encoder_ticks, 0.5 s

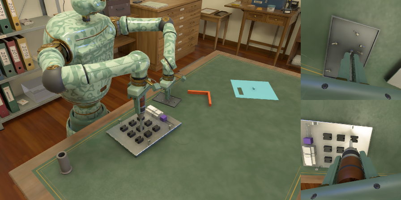R joints 113 45 -94 97 -119 112 16, 538 -230 201, 1 0 -100, 0 -100 0, 38. L joints 109 28 -120 98 -109 74 45, 508 136 29, 1 0 -100, -6 -100 0, 6. Torso joints 235. Base. Camera 930 -903 775, -38 73 -57, 89 45 -1
3331,2556,979,3152,689,3327,2225,38,3283,2366,688,3167,804,2885,2558,6,235,0,0,2048

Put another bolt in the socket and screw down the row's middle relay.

3333,2556,980,3152,690,3328,2224,28,3267,2366,683,3165,792,2872,2567,8,235,0,0,2048
